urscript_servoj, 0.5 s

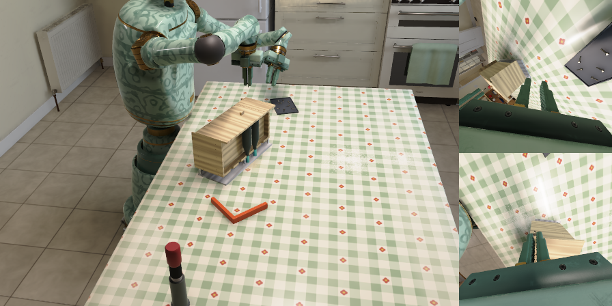R joints 119 35 -99 119 -108 102 -34, 418 -115 989, 0 0 -100, 100 -9 0, 6. L joints 55 37 -42 100 124 -97 22, 481 94 900, -12 -72 -68, 76 37 -53, 20. Torso joints 261. Base. Camera 699 -1741 1723, -18 82 -54, 98 19 -4
servoj([2.0703, 0.6088, -1.7233, 2.0724, -1.8917, 1.7744, -0.5993]) # right
rq_move(241) # right
servoj([0.9571, 0.6431, -0.7413, 1.7500, 2.1685, -1.6983, 0.3832]) # left
rq_move(209) # left
set_torso([0.261])
set_base([0.000, 0.000, 0.0000])

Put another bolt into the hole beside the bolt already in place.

servoj([2.0744, 0.7524, -1.7662, 2.1578, -1.9194, 1.7694, -0.6580]) # right
rq_move(247) # right
servoj([1.2077, 0.5895, -1.0467, 1.4740, 2.1683, -1.8020, 1.1841]) # left
